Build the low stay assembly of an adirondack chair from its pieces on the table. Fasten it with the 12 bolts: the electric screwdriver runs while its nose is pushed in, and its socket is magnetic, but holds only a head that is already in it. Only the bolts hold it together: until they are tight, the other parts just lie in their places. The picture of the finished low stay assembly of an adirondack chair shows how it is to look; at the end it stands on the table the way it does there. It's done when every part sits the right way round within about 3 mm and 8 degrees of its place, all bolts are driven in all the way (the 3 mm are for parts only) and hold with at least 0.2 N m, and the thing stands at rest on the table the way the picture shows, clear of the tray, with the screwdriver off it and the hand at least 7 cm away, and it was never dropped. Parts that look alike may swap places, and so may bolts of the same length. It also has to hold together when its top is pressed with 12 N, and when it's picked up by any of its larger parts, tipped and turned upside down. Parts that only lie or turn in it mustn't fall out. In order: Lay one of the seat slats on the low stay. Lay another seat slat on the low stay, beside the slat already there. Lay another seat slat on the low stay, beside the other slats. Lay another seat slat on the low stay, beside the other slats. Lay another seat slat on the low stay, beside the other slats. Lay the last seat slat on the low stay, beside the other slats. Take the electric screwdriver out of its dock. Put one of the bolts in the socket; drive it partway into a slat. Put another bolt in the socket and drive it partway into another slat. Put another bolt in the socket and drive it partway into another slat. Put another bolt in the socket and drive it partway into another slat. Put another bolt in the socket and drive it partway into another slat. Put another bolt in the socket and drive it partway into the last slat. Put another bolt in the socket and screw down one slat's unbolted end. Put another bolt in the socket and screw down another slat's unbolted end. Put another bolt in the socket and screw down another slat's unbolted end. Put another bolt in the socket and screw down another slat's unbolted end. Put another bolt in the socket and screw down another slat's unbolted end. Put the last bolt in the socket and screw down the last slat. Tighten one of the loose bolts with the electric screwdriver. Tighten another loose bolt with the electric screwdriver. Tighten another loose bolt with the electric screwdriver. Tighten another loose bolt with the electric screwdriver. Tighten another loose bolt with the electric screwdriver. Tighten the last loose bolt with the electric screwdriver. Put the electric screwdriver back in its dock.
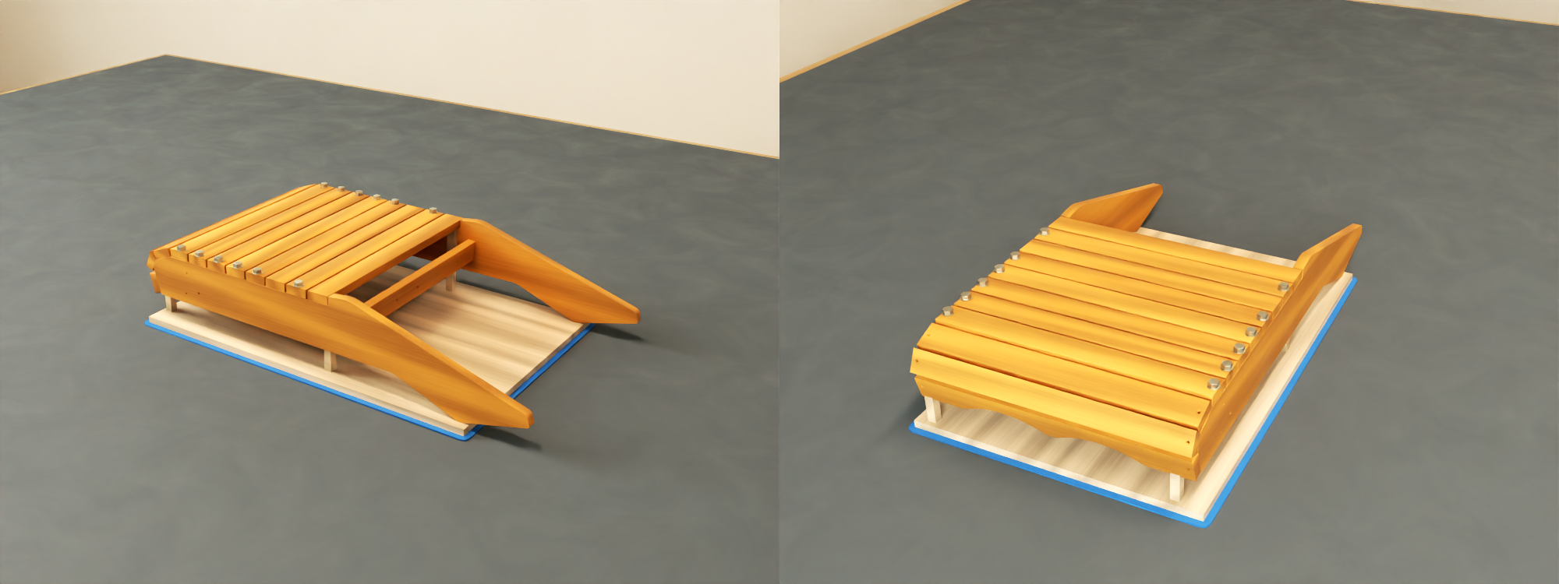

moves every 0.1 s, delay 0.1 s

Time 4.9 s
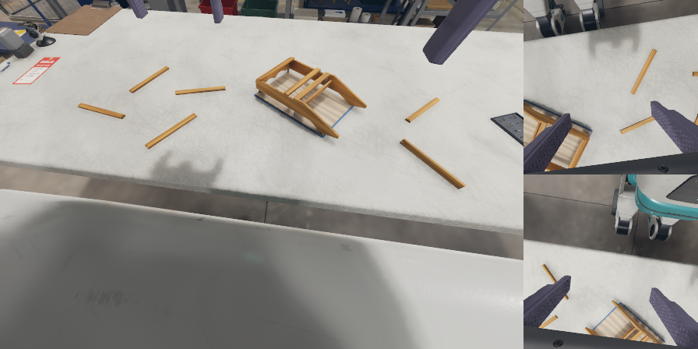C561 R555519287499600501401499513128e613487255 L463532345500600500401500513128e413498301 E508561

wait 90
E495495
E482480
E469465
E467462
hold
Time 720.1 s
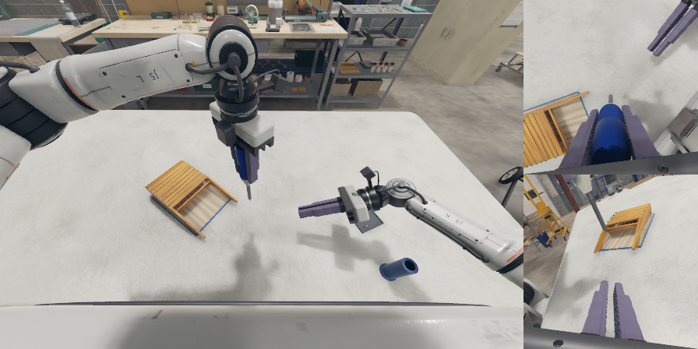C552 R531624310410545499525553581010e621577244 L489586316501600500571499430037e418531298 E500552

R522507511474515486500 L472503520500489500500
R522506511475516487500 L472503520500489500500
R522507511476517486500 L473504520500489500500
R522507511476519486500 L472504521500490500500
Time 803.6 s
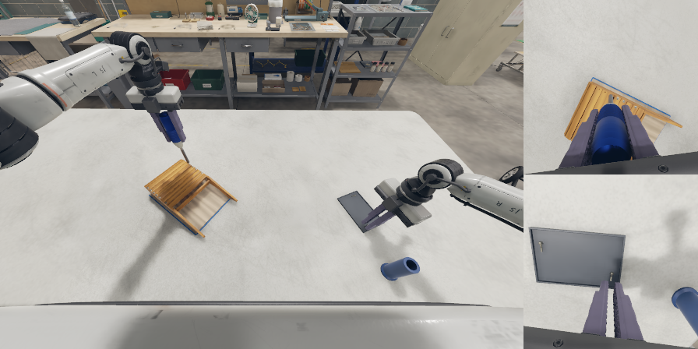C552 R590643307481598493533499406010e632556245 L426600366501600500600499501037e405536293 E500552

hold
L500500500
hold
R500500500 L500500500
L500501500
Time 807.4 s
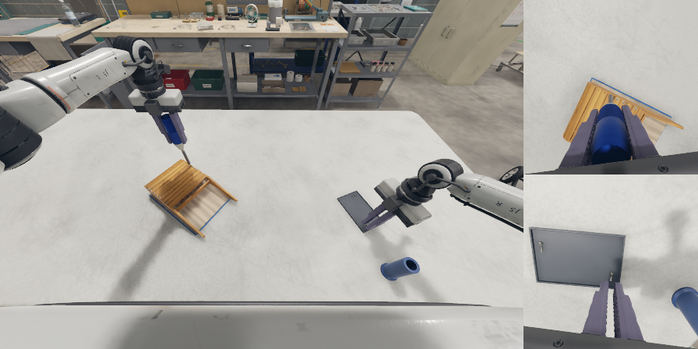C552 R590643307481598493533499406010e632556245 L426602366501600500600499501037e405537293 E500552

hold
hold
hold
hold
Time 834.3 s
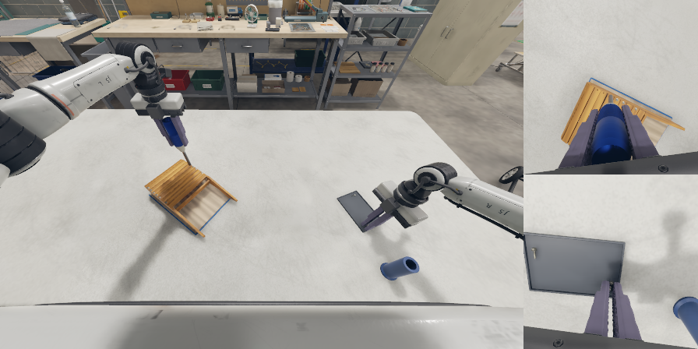C552 R591647308483598492534499406007e630559246 L427605366501600501600499501037e404540293 E500552

hold
R499502504
R500502506
R501501508
R502502508
R501502505
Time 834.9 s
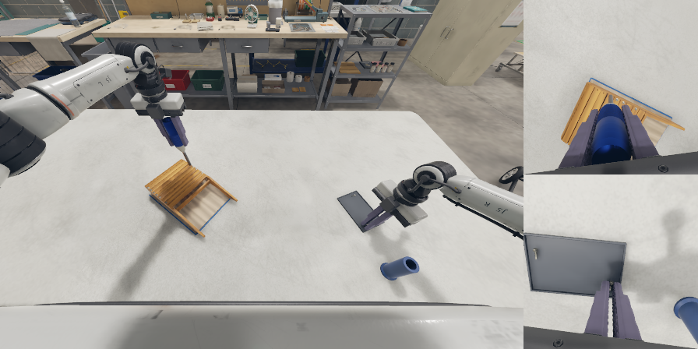C552 R592647309482598492534499406007e630559247 L427605366501600501600499501037e404540293 E500552

R500500502500500500504
hold
hold
R500497500501500500500
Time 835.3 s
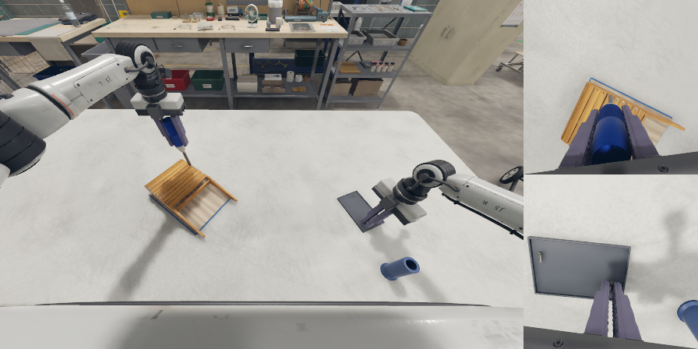C552 R592647310482598492534499406007e630560247 L427605365501600500600499501037e404539293 E500552

R499494500501500499500
R496493499502500495500
R495493499503500492500
R495494499502500492500
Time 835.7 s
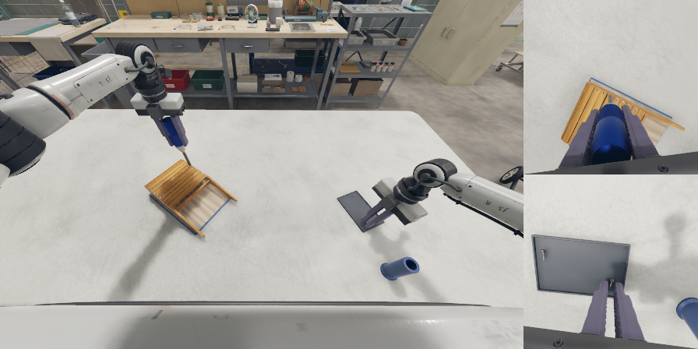C552 R591645310485599494534500406011e630559247 L427605365501600500600499501037e404539293 E500552

R496496499501500494500
R497499499501500497500
hold
R500500500500500499500
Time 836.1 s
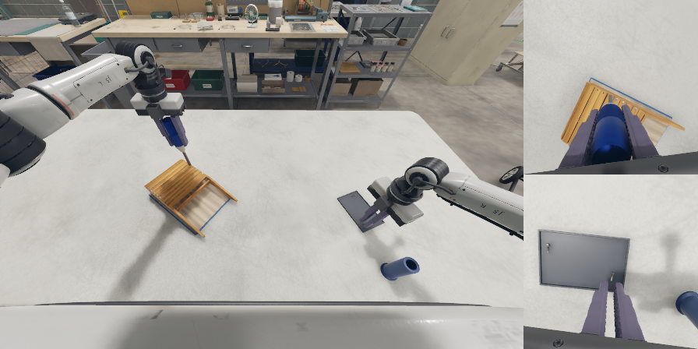C552 R589643309494600497534500406011e630559247 L427605365501600500600499501037e404539293 E500552

R500500500
hold
hold
hold
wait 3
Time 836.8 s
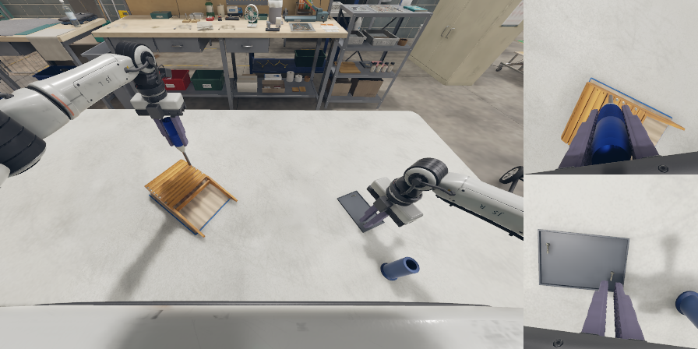C552 R589643309495600498534499406011e630559247 L427605365501600500600499501037e404539293 E500552

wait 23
R500501501
R501503501
R502505501500499500500
R502506501
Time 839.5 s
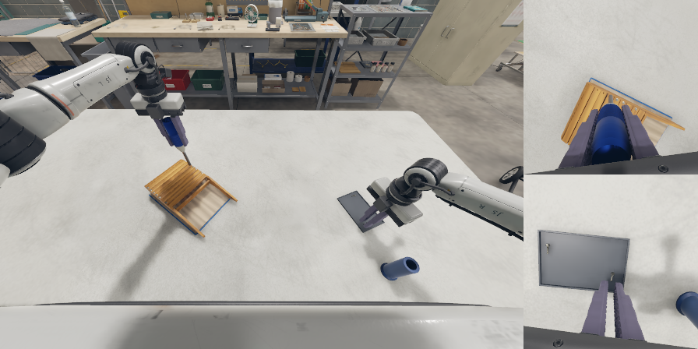C552 R590644309495600498534499406011e630559247 L427605365501600500600499501037e404539293 E500552

R502507501
R501507501
R500507501
R500506501
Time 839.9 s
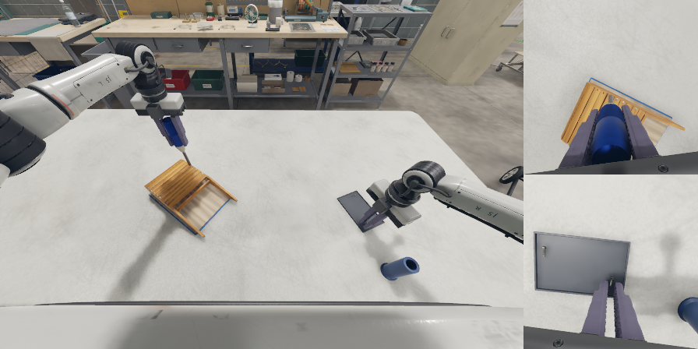C552 R590646309495600497535499406011e629560247 L427605365501600500600499501037e404539293 E500552

R500505500
R500503500
R500503500
R500502500
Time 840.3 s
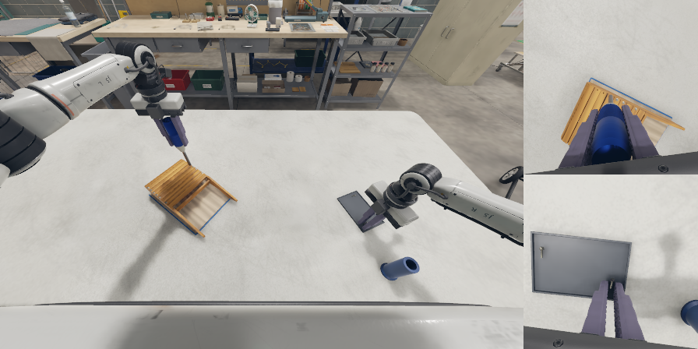C552 R590648310495600498535499406011e629561248 L427605366501600501600499501037e404540293 E500552

hold
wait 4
Re498507497
hold
hold
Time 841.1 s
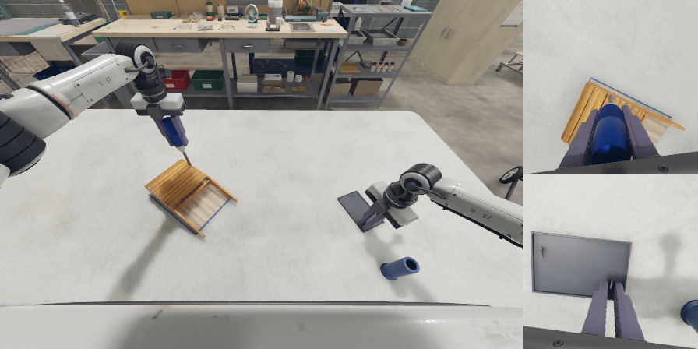C552 R590648310495600498535499406011e629562247 L427605365501600500600499501037e404540293 E500552

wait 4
R500502500500500501489
hold
hold
hold
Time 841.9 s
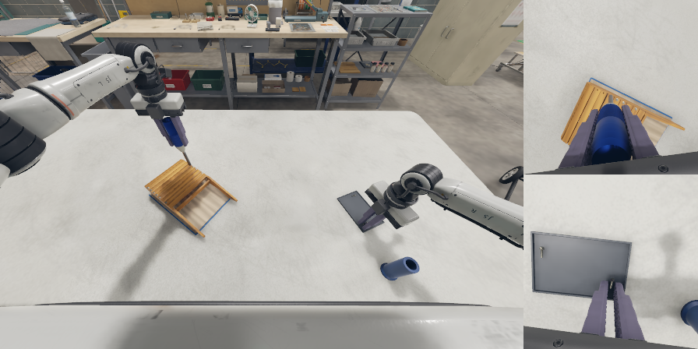C552 R590648310494600498535500406011e629562247 L427605366501600500600499501037e404540293 E500552

hold
hold
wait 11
R500499501 L500502500
R499495500500499500500 L501498500
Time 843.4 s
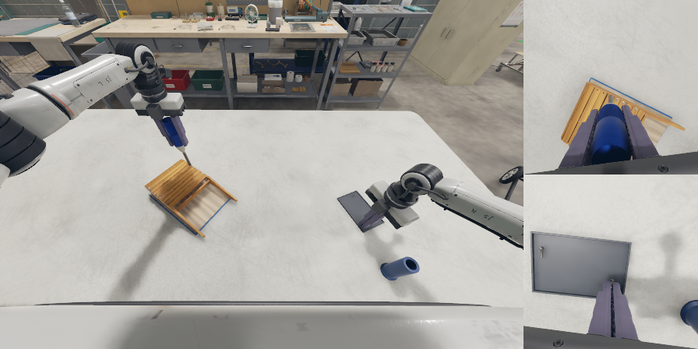C552 R590648310495600498535500406002e629562247 L427605366501600501600499501037e404540293 E500552

R492487500500492503500 L503488498
R483480499501484508500 L508478494
R476482498503477512500 L519475486
R470489498505472515500 L528484478
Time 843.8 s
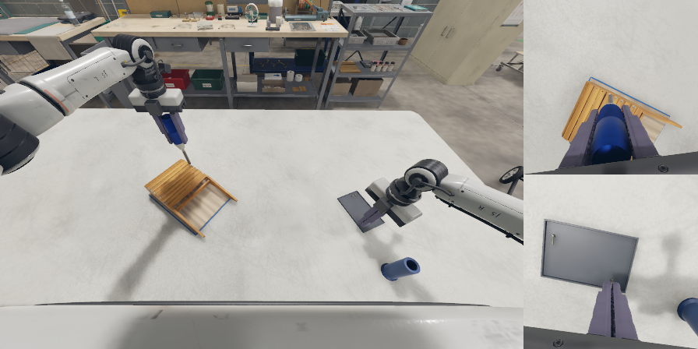C552 R587643309489599497546502411002e630560246 L428600364501600501600499501037e403537292 E500552

R467493498507471515500 L532491474
R467494498509471515500 L533492473
R468493497510471516500 L533492473
R467493498512471516500 L534492473
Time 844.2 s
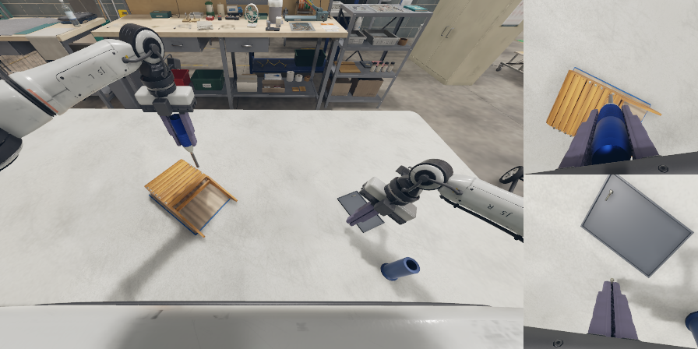C552 R573639308469595498577524441002e630560244 L442595354501600501600499501037e400537290 E500552

R468493498514472515500 L534492473
R468492498515473515500 L534492473
R468492498517474516500 L534491473
R468493498518475516500 L534491474
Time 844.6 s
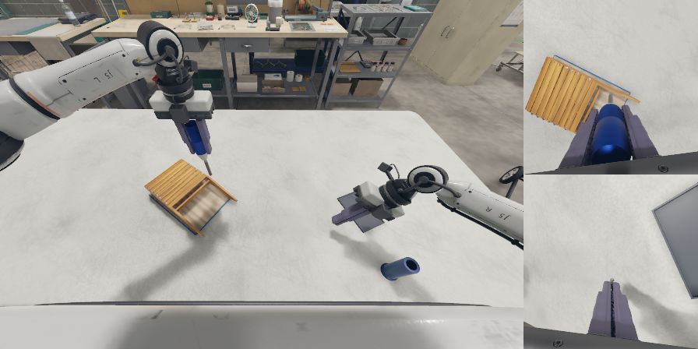C552 R558635307448586498585551484002e630562244 L457592342501600501600499501037e401537291 E500552

R469492498520476515500 L534492474
R468491498521477515500 L533493474
R468491497522478515500 L533493474
R469491497524479515500 L534492474e517489508
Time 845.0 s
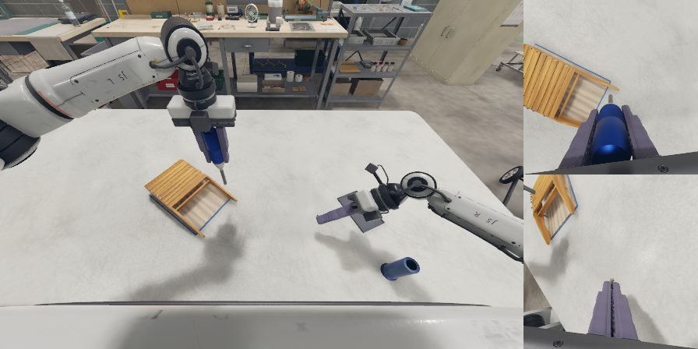C552 R544631306430571499568567531002e628567243 L472589330501600501600499501037e406536294 E500552

R469491498525481515500 L534492474
R469491498526483515500 L533492474e521490508
R469491498527484515500 L533492473
R470491497528486514500 L533492473
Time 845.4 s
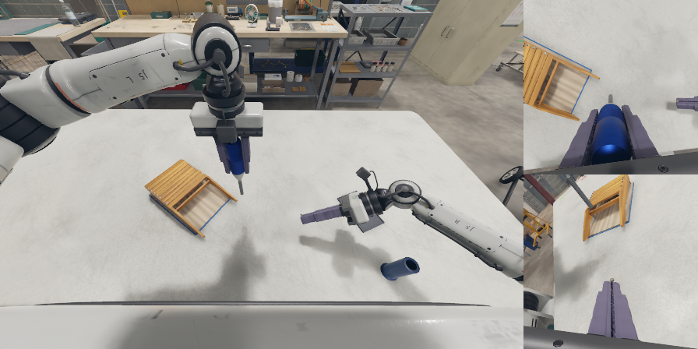C552 R530628305416554500537559572002e623576241 L487586319501600500600499501037e415533298 E500552

R470491497528487514500 L533493474
R470490498529489515500 L533492475
R474491498526491513500 L529493478
R480493498521494510500 L523495482e520490502
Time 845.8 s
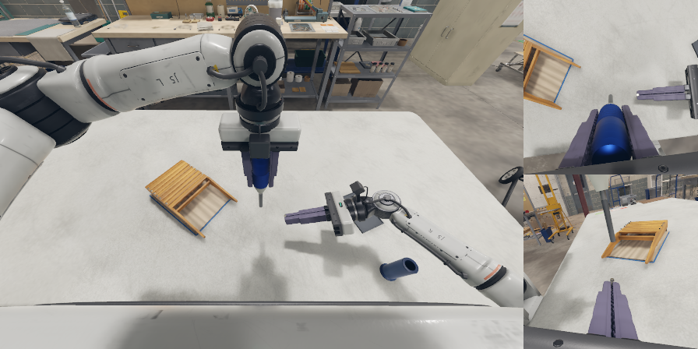C552 R517624303406533500510527596002e614587239 L502584307501600500600499501037e427531301 E500552

R485495499516496508500 L515499488e511488500
R489497499511498505500 L508504494e505492499
R493497500507499503500 L503505497
R497498500504499502500 L501503499
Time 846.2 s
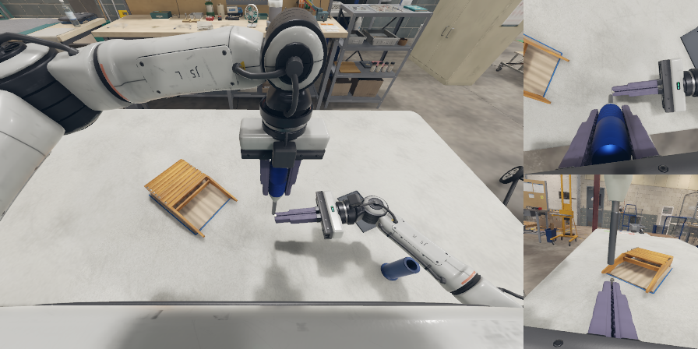C552 R510620303402521501502503600002e609593237 L509582301501600500600499500037e433525301 E500552

R499500500
hold
hold
hold
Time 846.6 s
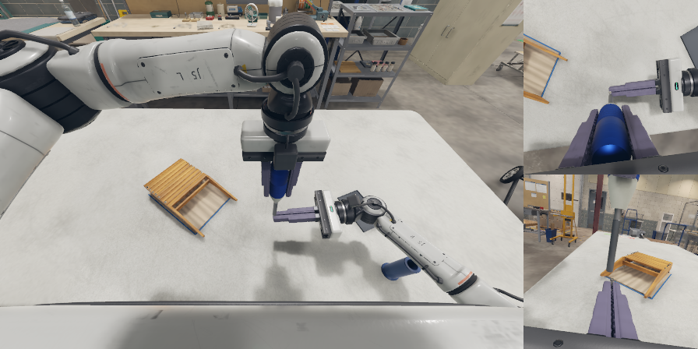C552 R509620303402519501501499600002e608593237 L509583301501600500600499500037e433525301 E500552

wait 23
L500499500
L499501502
L499503504
L500504504
R500499499 L500504503
L500504501
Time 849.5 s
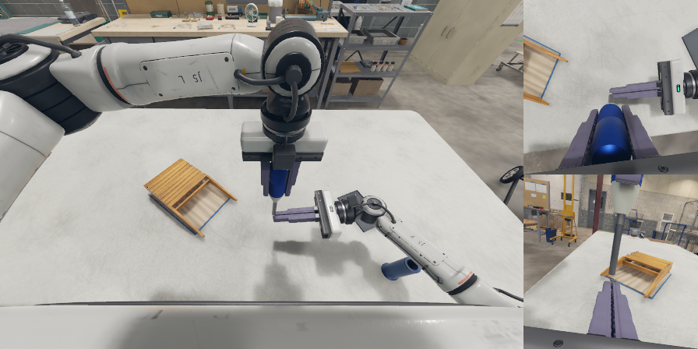C552 R509620303402519501501499600002e608593237 L509584302501600500600499501037e433526301 E500552

R500500500 L500503500
L500501500
L500501500
hold
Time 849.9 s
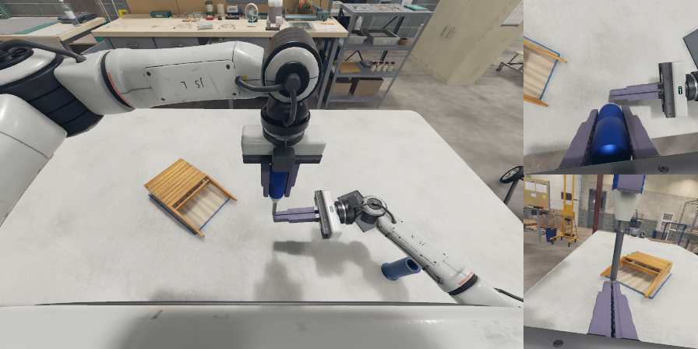C552 R509620302402519501501499600002e608593237 L509586303501600500600499501037e433527301 E500552

hold
hold
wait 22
L500500498
L500499497
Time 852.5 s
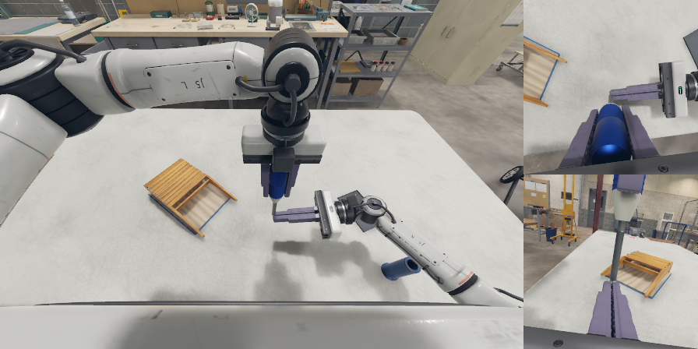C552 R509620302402520501501499600002e608593237 L509586303501600500600499501037e433527301 E500552

L500499497
hold
L499500501
L499500504
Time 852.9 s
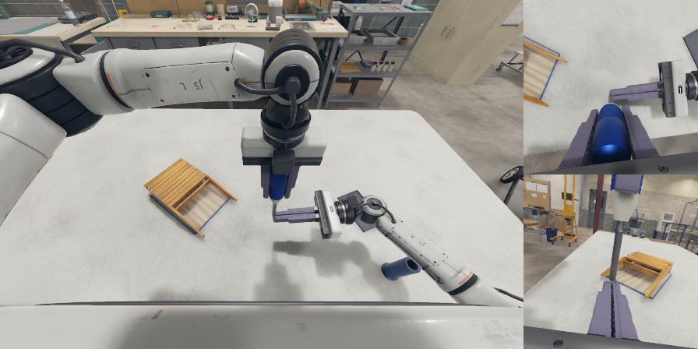C552 R509620302402519501500499600002e608593237 L509586302501600501600499501037e433527301 E500552

hold
L499499501
L501499499
L503500498
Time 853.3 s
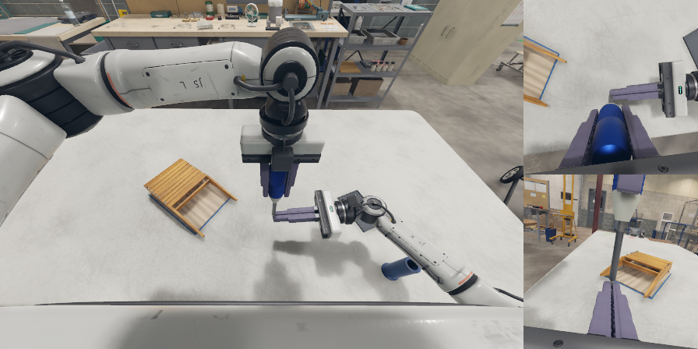C552 R509620303402519501501499600002e608593237 L509586303501600500600499501037e433527301 E500552

hold
L502499499
L500499500
L499499501
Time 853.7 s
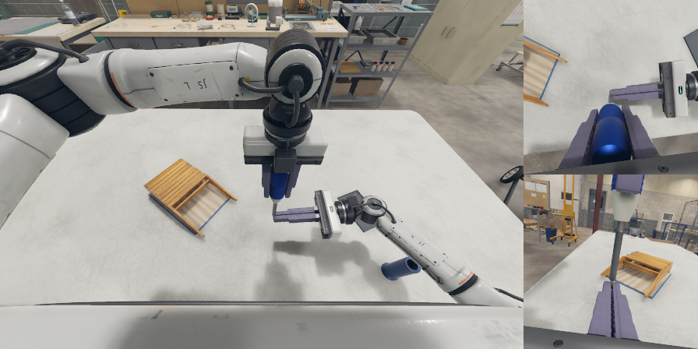C552 R509620302402519501501499600002e608593237 L509586303500600500600500501037e434527301 E500552

L499500501
L499500500500501500500
L500500500500516500500
L500499500500534500500
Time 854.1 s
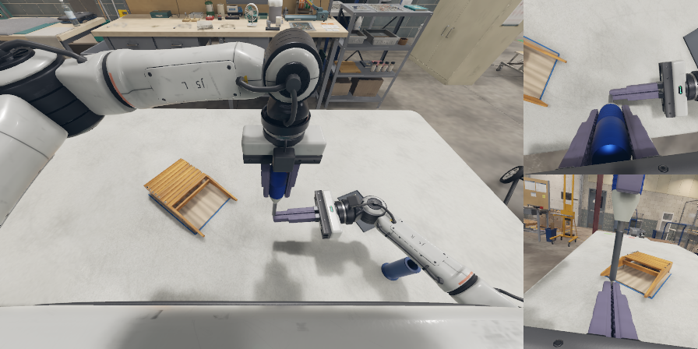C552 R509620302402519501501499600002e608593237 L509586303501600500600499500037e433527301 E500552

L500499500500543500500
L500500500500545500500
L500500500500545500500
L500500500500545499500
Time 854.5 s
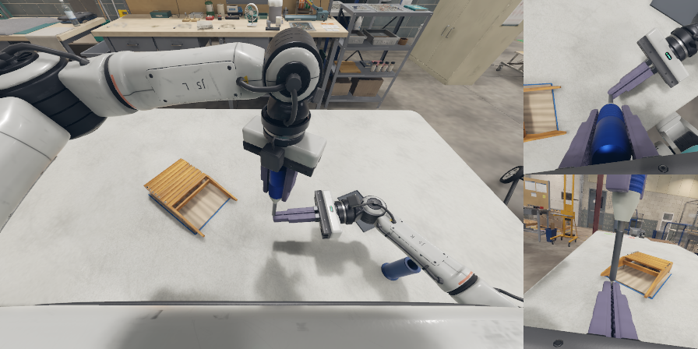C552 R509620302402519501501499600002e608593237 L509586302500600500582499443037e433528301 E500552

L500500500500543499500
hold
L500499500500501500500
L500499500500492500500
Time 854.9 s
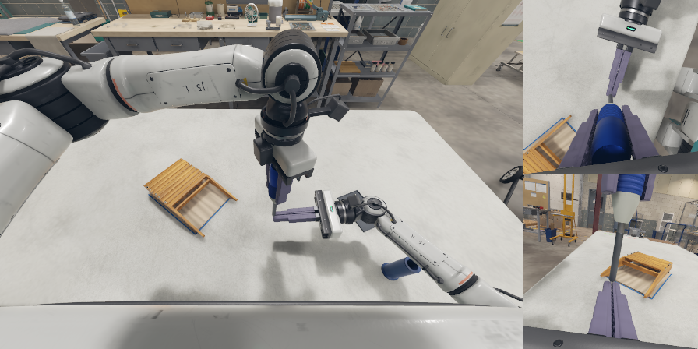C552 R509619303402519501501499600001e608593237 L508587302500600499540499409037e433529301 E500552

L500499500500491500500
L500499500500494500500
hold
hold
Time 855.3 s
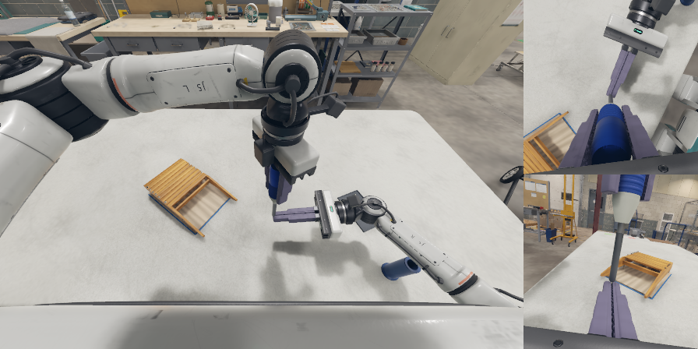C552 R509619302402519501501499600001e608593237 L508587302500600499550499413037e433529301 E500552

hold
hold
hold
hold
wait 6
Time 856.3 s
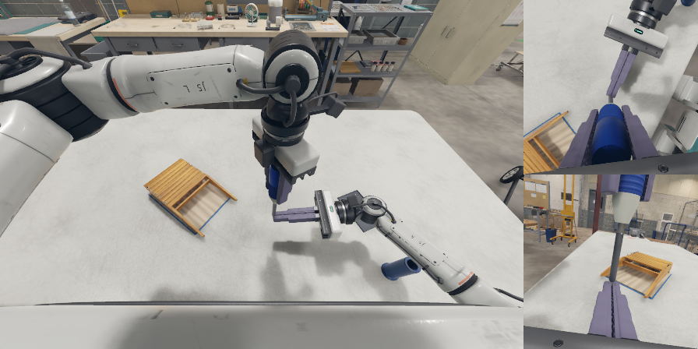C552 R509619302402519501501499600001e608593237 L508587302500600499550499414037e433529301 E500552

hold
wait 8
R500501500500500500514
R500501500500500500509
hold
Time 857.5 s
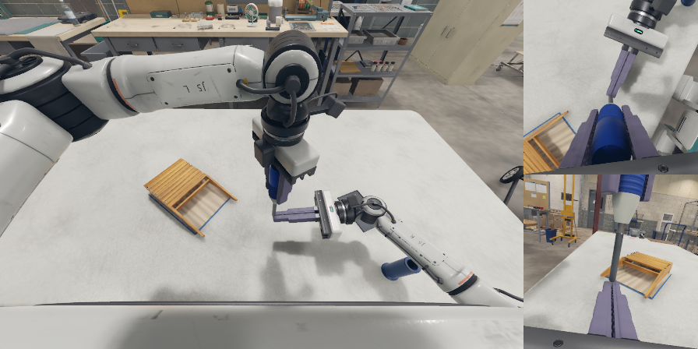C552 R509620303402519501501499600002e608593237 L508587302500600499550499414037e433529301 E500552

hold
hold
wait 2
L500498500
L500495500
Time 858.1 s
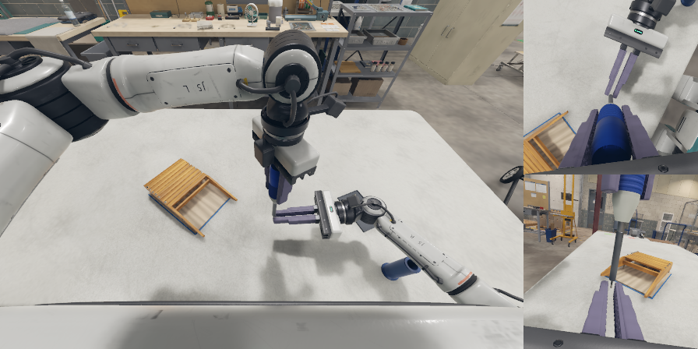C552 R509620302402519501501499600010e608593237 L508587302500600499550499414037e433529301 E500552

L500492500
L501490500
L501489500
L500490499
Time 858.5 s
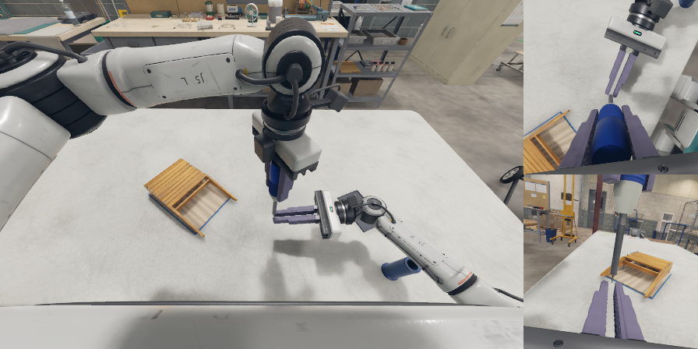C552 R509620303402519501501499600010e608593237 L509583302500600499550499414037e434527301 E500552

hold
hold
hold
hold
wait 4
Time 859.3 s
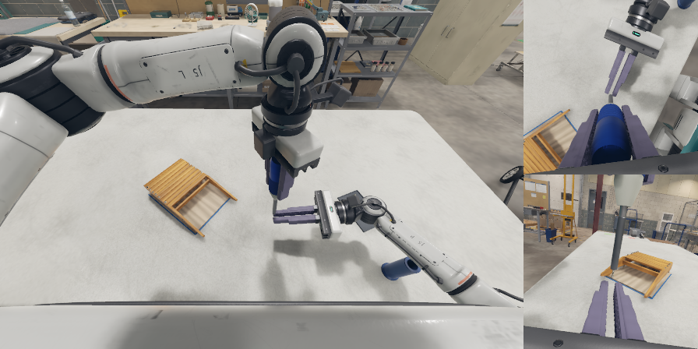C552 R509620303402519501501499600010e608593237 L509582302500600499550499414037e434526301 E500552

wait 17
R502499500 L500497500
R505499500 L500493500
R515499501497500498500 L493492505500497500500
R530498503491502496500 L481497514500493500500
R535499507483504493500 L472501521500490500500
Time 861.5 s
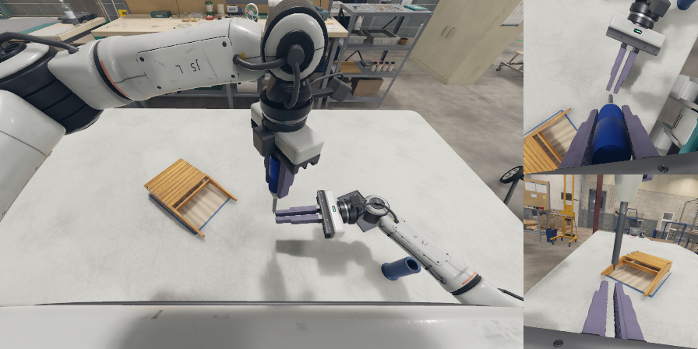C552 R512619303402520501501501600010e609592237 L507580303500600499552499414037e433525301 E500552

R531504510475506490500 L469504523500490500500
R527506512471508488500 L469504523500490500500
R526507513471510487500 L470504523500489500500
R526507513472512487500 L470503522500489501500
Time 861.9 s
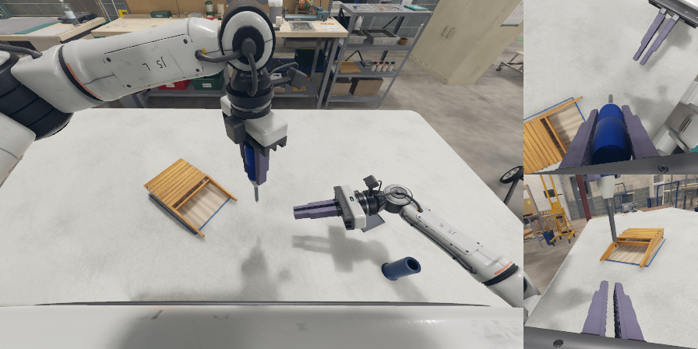C552 R526620307406534500512534593010e618583240 L494582313501600499564499423037e421527299 E500552

R526507512472513487500 L470503522500489501500
R526506512472514487500 L469503523501489500500
R526506513473516487500 L469504523501490500500
R526507513474517486500 L469504522500490500500
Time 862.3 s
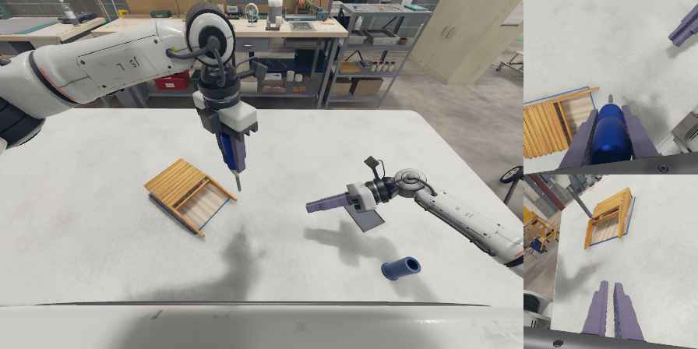C552 R537623313415552499538564566010e623574246 L481584323501600500576499436037e411529296 E500552

R527507512475518486500 L470504522500489500500
R527506513476520487500 L470504522501489501500
R527506513477521487500 L471503522501490501500
R527506513478521486500 L471503522500490500500
